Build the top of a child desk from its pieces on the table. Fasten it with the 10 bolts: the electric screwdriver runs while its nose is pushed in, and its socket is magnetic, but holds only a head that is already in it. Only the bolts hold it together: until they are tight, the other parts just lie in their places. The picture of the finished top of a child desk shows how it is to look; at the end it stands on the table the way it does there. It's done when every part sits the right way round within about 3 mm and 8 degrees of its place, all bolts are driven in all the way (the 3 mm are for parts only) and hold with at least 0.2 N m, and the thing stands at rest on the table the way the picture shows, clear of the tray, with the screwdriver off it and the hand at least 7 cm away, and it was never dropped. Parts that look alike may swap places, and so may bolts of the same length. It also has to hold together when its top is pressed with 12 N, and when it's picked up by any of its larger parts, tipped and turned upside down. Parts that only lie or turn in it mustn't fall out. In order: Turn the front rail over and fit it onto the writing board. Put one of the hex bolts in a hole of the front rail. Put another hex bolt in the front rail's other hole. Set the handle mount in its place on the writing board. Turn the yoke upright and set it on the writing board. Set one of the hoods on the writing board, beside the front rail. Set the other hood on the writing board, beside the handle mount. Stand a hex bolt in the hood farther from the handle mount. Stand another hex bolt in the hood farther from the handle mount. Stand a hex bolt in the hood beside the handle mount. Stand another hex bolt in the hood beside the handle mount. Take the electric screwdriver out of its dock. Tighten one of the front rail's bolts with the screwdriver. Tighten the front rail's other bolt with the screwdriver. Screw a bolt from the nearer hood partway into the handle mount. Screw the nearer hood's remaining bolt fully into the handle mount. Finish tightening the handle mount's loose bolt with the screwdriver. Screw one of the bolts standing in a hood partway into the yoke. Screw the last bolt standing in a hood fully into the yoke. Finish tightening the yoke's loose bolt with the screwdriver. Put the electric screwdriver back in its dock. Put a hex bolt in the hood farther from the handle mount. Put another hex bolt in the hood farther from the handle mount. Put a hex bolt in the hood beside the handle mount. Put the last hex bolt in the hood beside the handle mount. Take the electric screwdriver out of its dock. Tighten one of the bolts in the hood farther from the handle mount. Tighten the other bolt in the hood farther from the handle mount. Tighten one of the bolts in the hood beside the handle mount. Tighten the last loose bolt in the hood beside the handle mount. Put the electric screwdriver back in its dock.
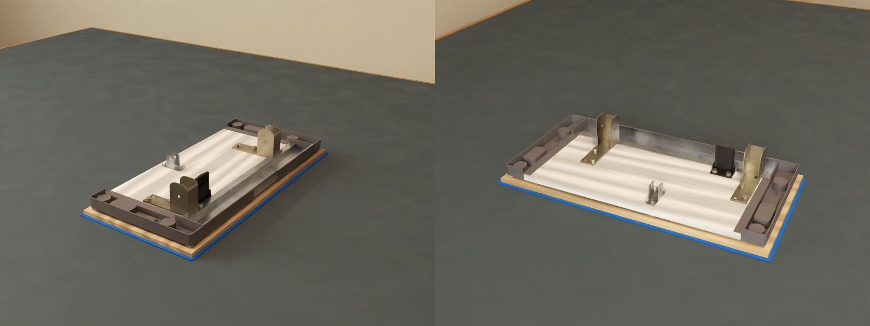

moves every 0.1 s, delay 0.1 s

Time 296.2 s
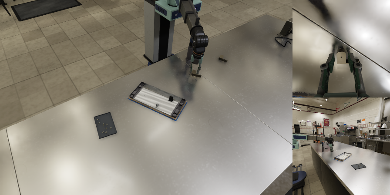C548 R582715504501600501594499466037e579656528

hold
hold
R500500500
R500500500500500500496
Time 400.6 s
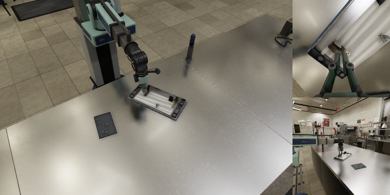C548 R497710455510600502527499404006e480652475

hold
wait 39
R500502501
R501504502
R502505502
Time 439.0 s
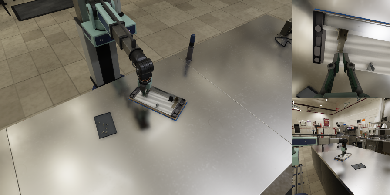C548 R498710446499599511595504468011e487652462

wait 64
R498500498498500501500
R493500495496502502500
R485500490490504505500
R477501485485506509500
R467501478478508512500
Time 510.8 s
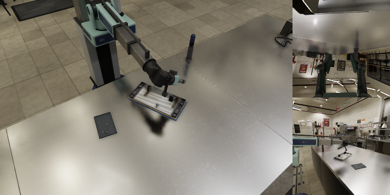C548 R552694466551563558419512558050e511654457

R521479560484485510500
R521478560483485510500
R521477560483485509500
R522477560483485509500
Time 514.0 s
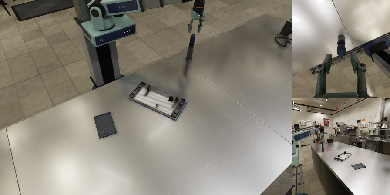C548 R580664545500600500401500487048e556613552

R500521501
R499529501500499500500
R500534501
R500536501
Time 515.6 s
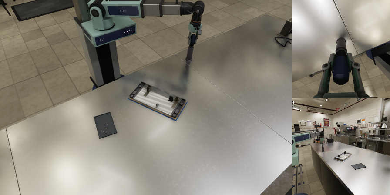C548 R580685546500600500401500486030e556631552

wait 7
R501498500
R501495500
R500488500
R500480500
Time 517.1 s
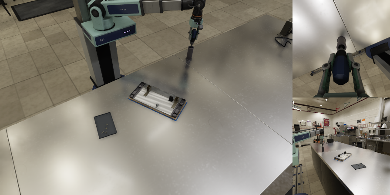C548 R580673546500600500401500486030e556620552

R500454500
R500458501
R500467500
R500476500
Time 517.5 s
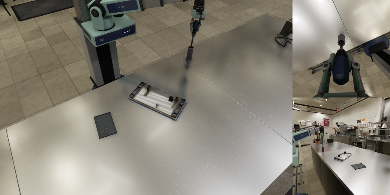C548 R580658546500600500401500486030e556608552

R500486500
hold
hold
hold
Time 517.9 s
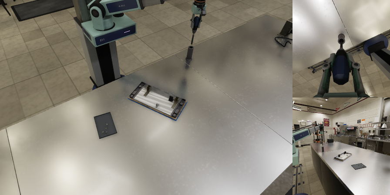C548 R580655546500600500401500486030e557605552

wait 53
R498499498
R495500494500499500500
R489501488500497500500
R482503482500495499500
R474504474499493499500
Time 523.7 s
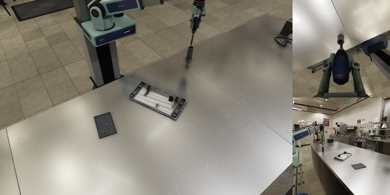C548 R578656543500600500401500483030e554606550

R466506466499492499500
R460508460499490499500
R457509456499490500500
R455509454499489500500
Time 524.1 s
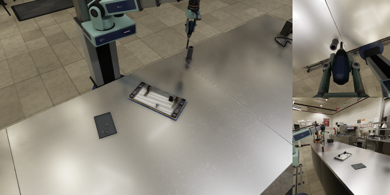C548 R565658530502600499404501473030e541608540

R454509453499489500500
R454509452499489500500
R454508453499490500500
R454508453499490500500
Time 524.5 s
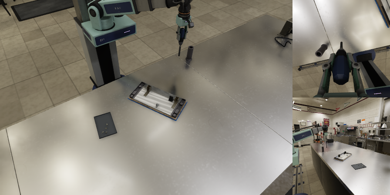C548 R552661516502600499408501462030e527611527

R453508453499490500500
R453509453499490500500
R453509453499490501500
R453509453499491501500
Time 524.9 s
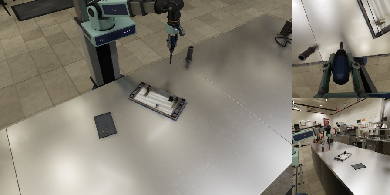C548 R534665498502600498413501450030e513614514

R453509453500491501500
R453509453500491501500
R454509452500490501500
R456509453500490501500
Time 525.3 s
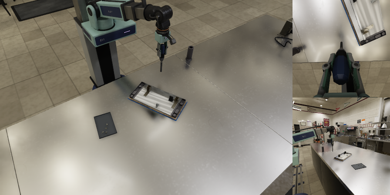C548 R520668484502600499419501442030e500617500

R459509456500491501500
R463509461500493501500
R470508468499494501500
R477506477499495501500
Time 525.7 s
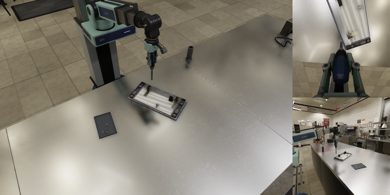C548 R505672468501600500425500433030e490620488

R486505486
R492503492500498500500
hold
hold
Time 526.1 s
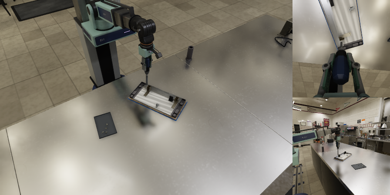C548 R501673464501600499428500431030e487621485

R499500500
hold
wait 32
R502503501
R505507502
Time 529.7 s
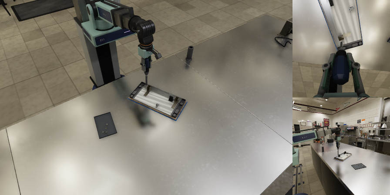C548 R501674464501600499428500431030e487621485

R505513502
R503515502
R500514501
R499510501
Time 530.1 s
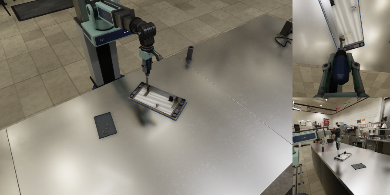C548 R502678465500600499428500431030e488626486

R499507500
R500505500
R500504500
R501504500
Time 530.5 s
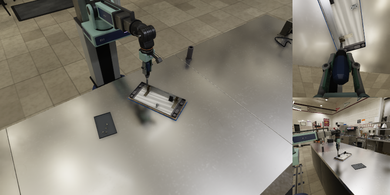C548 R502681465501600499428500431030e488628486

R501503500
R501504500
R501505500
R501506500
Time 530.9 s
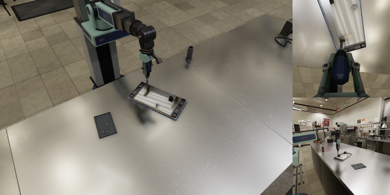C548 R502682465500600499428500431030e488628486

hold
hold
R500504500
hold
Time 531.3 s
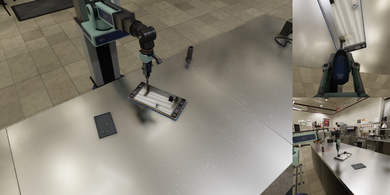C548 R502682465500600499428500431030e488629486

hold
R500504500
hold
hold
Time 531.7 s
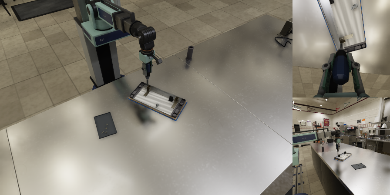C548 R502682465501600499428500431030e488629486

hold
hold
hold
hold
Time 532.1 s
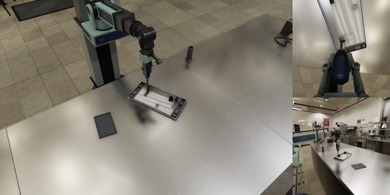C548 R502682465501600499428500431030e488629486

hold
hold
hold
hold
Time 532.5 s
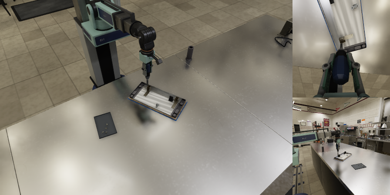C548 R502683465501600499428500431030e488629486

R500502500
R500501500
R500500500
R500499500
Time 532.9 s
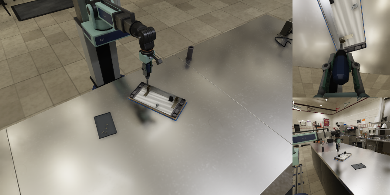C548 R502682465501600499428500431030e488629486

hold
hold
hold
hold
R500500500
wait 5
R500502500
R500505501
R500507500
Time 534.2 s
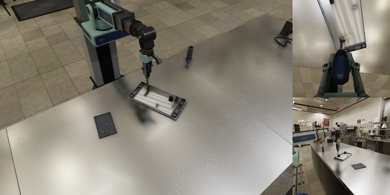C548 R502682465501600499428500431030e488629486

R500507500
R500506500
hold
hold
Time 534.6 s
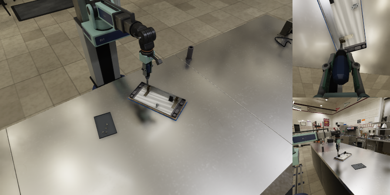C548 R502683465501600499428500431030e488629486

R501505500
hold
R500505500
R500505500
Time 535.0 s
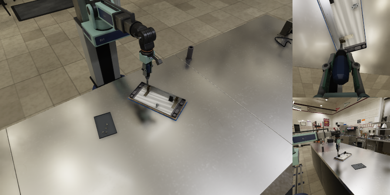C548 R502683465500600499428499431030e488629486

hold
hold
R500505500
hold
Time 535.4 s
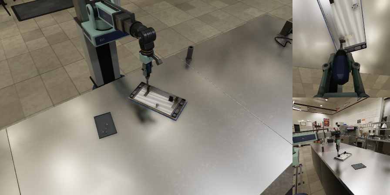C548 R502683465501600499428500431030e488630486

R500505500
hold
hold
hold
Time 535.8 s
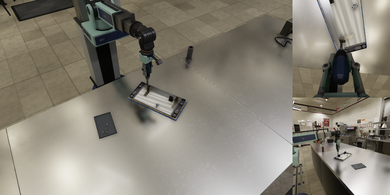C548 R502683465501600499428500431030e488630486

R500505500
hold
hold
hold
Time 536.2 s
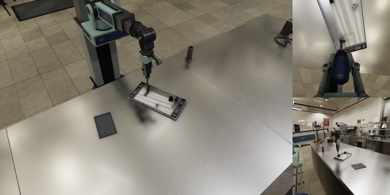C548 R502684465501600499428500430030e488630486

hold
R500503500
R500501500
R500498500
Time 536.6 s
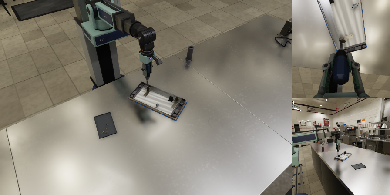C548 R502683465501600499428500431030e488630486

R500497500
hold
hold
hold
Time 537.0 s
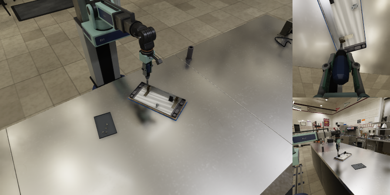C548 R502683465501600499428500431030e488629486

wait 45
R500499500
R500498501
R500495501
R500492501
R503487503
R507485505
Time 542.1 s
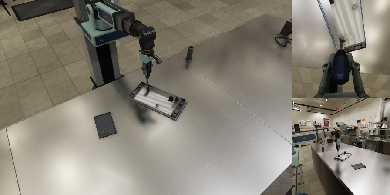C548 R502681465500600499428500431030e488627486

R516485504
R523485502499500499500
R533487495499499499500
R540489488
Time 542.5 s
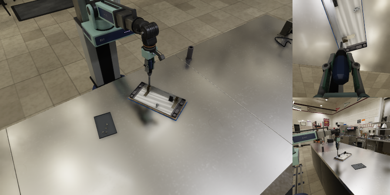C548 R509676466501600498428500431030e494623487

R546492479
R548494471
R548496465501500500500
R546497462
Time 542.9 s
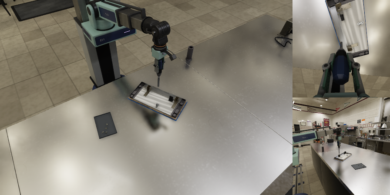C548 R523674459501600498428500430030e509621477

R541498463501501500500
R536498466
R529499472
R523500478
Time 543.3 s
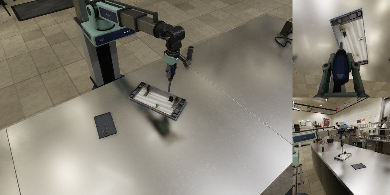C548 R537673447501600500428500431030e522620465

R516501485
R510501491
R505500495
hold
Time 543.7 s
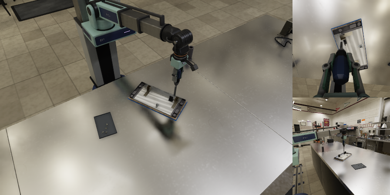C548 R542674442501600500428500431030e526621461

R500499499
hold
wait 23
R500500500
R499503500500500501500
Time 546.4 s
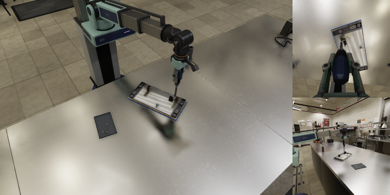C548 R543674441501600499428500431030e526621461

R499507499
R499512499
R499514499
R499513499
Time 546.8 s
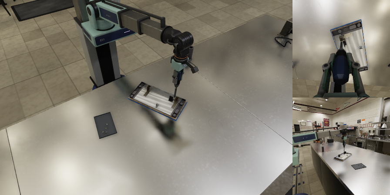C548 R542677441500600499428500431030e526624460

R500510500
R500506500
R500504501
R500504500
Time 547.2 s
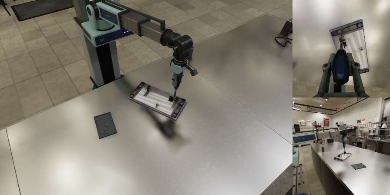C548 R542681441500600499428500431030e526626460

R500504500
R500503500
R500505500
R500506500
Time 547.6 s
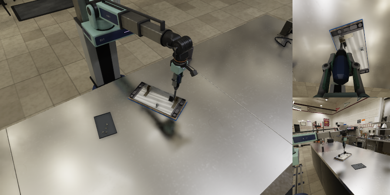C548 R542681441500600499428500431030e526627460

R500506500
R500507499
R500507499
R500507500
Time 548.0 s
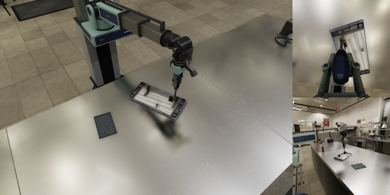C548 R542682441501600499428500431030e526628460

hold
hold
hold
R500505500
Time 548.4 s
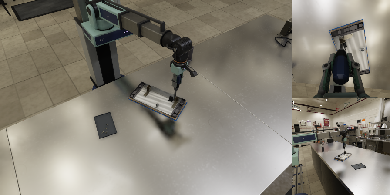C548 R542683441500600499428500431030e526628460

hold
hold
hold
R500505500
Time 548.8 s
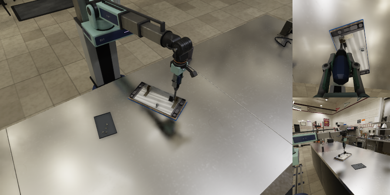C548 R542683441500600499428500431030e526628460

hold
hold
hold
R499505500
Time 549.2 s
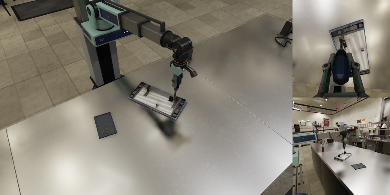C548 R542683441500600499428500431030e526629460

hold
R500505500
R500505500
hold
